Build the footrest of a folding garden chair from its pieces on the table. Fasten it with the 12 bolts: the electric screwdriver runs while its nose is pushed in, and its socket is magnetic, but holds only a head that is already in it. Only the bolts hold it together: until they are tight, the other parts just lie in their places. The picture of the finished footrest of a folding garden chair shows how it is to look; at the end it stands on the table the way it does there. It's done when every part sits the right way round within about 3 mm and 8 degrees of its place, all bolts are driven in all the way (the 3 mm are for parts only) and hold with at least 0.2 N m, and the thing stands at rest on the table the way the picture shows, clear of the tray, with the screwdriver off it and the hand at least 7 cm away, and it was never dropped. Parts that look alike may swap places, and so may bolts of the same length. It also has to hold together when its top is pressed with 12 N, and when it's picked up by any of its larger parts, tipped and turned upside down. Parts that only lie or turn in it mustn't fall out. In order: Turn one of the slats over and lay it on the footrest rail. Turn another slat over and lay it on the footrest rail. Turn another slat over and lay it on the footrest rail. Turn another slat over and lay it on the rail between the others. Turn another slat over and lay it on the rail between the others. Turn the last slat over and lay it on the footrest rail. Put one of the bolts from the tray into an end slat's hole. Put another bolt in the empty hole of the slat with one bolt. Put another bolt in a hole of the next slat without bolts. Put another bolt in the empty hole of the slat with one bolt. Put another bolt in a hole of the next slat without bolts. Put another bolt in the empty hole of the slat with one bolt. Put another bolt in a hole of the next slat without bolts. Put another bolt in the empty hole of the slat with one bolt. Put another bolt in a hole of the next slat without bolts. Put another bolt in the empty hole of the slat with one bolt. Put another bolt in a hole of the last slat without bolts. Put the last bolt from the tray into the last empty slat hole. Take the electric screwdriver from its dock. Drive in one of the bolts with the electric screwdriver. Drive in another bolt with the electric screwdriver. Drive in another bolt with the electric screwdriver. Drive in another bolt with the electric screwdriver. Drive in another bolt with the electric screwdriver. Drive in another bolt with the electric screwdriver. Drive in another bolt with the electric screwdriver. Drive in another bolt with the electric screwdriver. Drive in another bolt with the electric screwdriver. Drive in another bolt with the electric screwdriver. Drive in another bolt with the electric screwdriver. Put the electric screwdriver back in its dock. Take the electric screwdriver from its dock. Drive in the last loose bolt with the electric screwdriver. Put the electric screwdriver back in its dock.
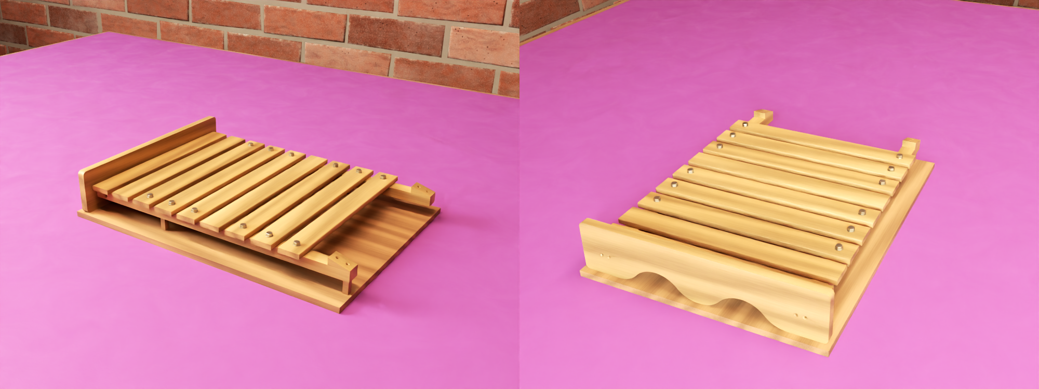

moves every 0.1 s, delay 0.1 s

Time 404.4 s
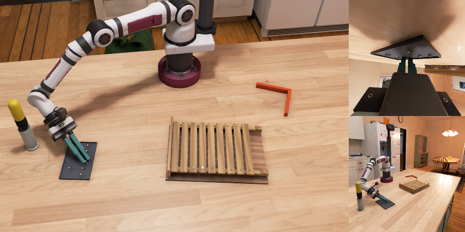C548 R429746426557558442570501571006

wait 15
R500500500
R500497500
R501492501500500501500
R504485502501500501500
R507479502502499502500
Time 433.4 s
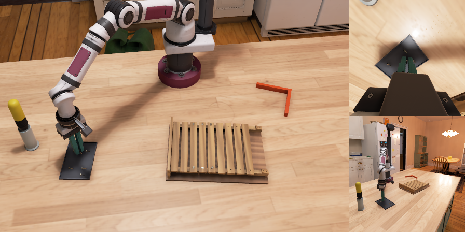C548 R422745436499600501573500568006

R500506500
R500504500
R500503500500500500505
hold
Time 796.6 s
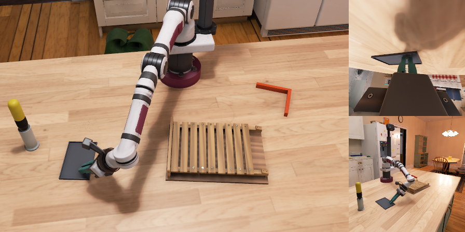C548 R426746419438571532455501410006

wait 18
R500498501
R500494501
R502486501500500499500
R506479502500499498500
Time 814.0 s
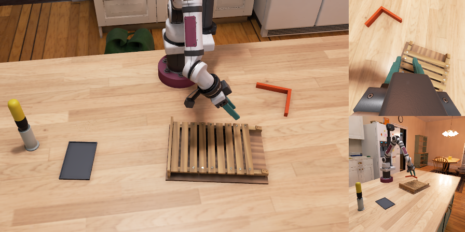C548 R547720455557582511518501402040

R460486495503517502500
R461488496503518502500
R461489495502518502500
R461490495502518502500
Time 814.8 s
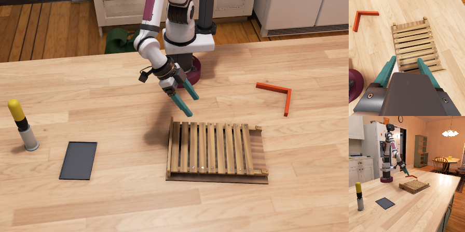C548 R513709451553584486465507407060

R460493495502518502500
R459492495502518502500
R458491495502519502500
R459491495502519502500
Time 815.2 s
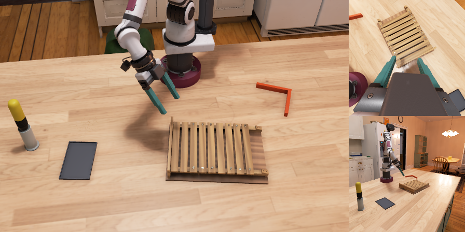C548 R495706449546585475441509420060

R459492495503518503500
R459492496503518503500
R460491496502519502500
R461491495502519502500
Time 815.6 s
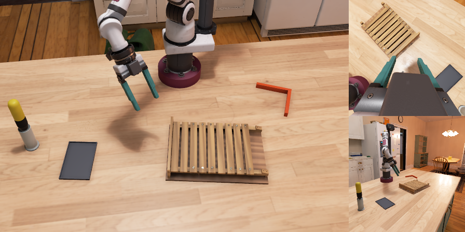C548 R477702447536587467421510439060

R460491495502518502500
R458492496502518502500
R458492496502519503500
R458492497502519503500
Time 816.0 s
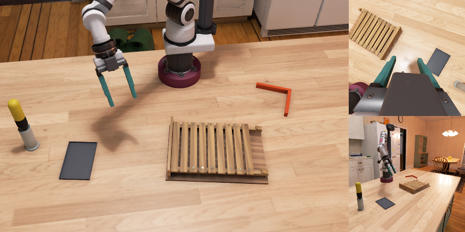C548 R459698446525589462407510463060

R458492497502519502500
R458492497502519502500
R458492497502519502500
R458492497502519502500
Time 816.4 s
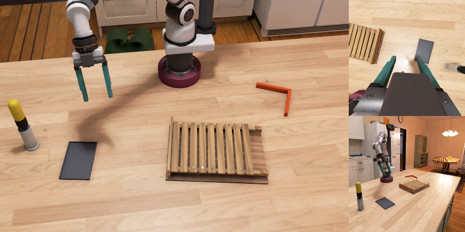C548 R441694445511591459401508491060

R459491497502519503500
R459491497502519503500
R458492496502519502500
R458493496502519502500
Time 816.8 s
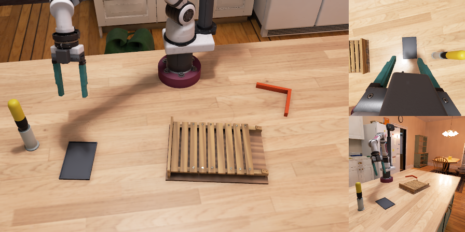C548 R423690444498592461402506519060

R458492497502518503500
R457491498502518503500
R454492498502518502500
R452493497501517502500
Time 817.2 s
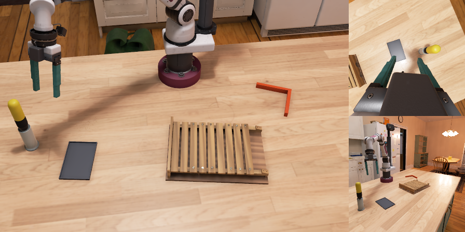C548 R405686444486593467411503545060

R454496497501514502500
R458499497501511502500
R463503496500507502500
R471507496499504502500
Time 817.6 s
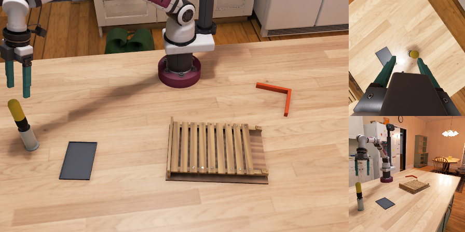C548 R386685443480594473421500561060

R481512497
R488515498
R492512499500500501500
R495507500
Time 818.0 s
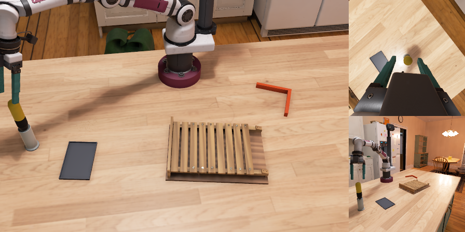C548 R379690442478594473422500563060

R498503500
hold
hold
hold
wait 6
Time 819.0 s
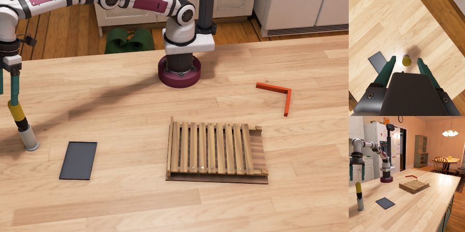C548 R378691442477593473422499563060

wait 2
R500501500
R500504500
R499508500
R499517499
R499525499
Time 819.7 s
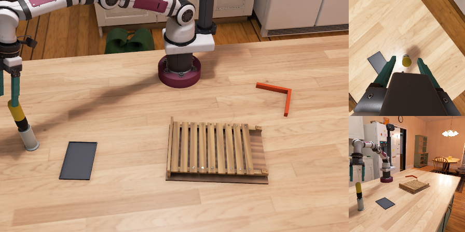C548 R378693442477593473422499563060

R499532499
R499536500
R499534500
R500529500
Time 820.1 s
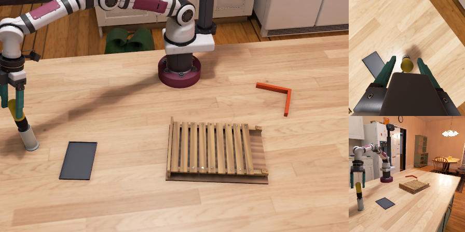C548 R377706442477593473422499563060

R500523500
R500517500
R500512500
R501508500500500500460
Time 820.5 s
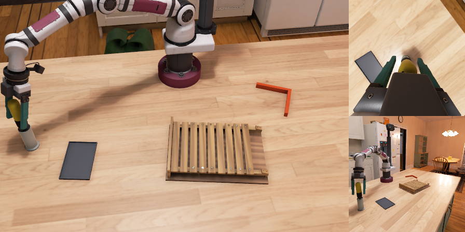C548 R377717442477593473422499563060

R500504500500500500460
R500501500500500500460
R500500500500500500460
R500499500500500500460
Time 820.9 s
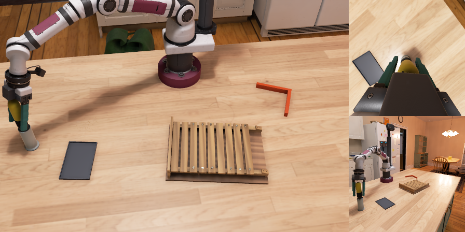C548 R377719442477593473422499563042

R500500500500500500490
R500500500500500500490
R500500500500500500490
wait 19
R500496500
R500491500
R500481500
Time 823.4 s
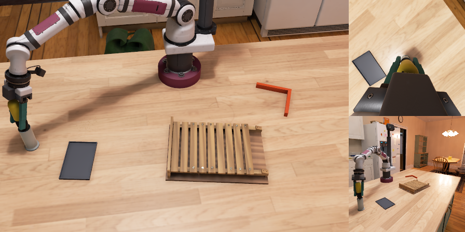C548 R377719442477593473422499563034

R499472501
R499463500
R500456499
R501457499
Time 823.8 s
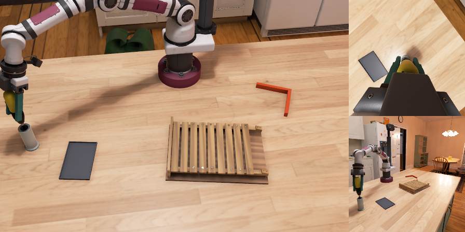C548 R377708442477593473422499563034

R502461500
R508468501500501500500
R515473502500502500500
R526480502500503499500
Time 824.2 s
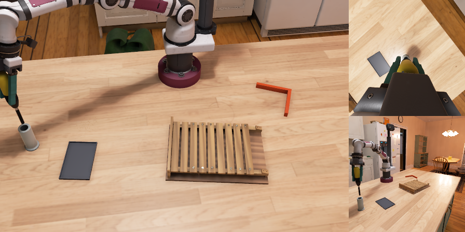C548 R379691442477593473422499563034

R536487504500504499500
R545493506500505500500
R551496507501506499500
R554499507501507498500
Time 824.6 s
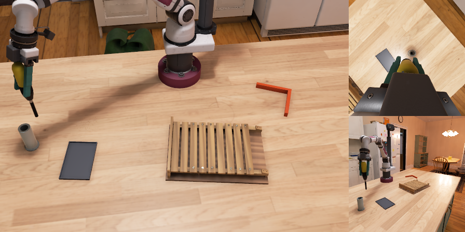C548 R393685443474593473426499568034

R554502507501507499500
R554504508501507499500
R554504508501507498500
R554503507501508498500
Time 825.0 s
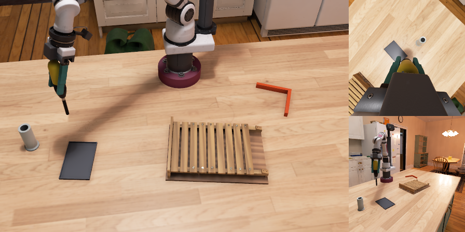C548 R417686446472593476434499575034

R553502507501508499500
R552502507500507499500
R553503506500507498500
R553503505501507498500
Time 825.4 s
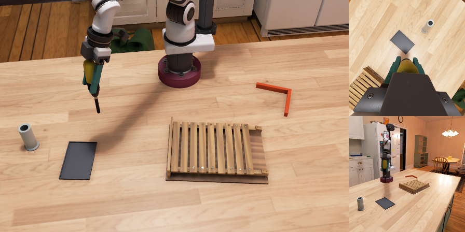C548 R440687449469593480443499582034

R552503504501507499500
R552503504500507499500
R552504505500508498500
R552503506501508498500
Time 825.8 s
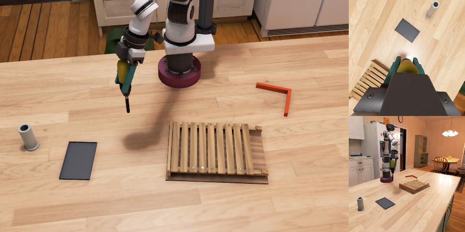C548 R463688451467593483452499588034

R552503506501507499500
R551503507500507499500
R551504507500507498500
R550507506500507498500
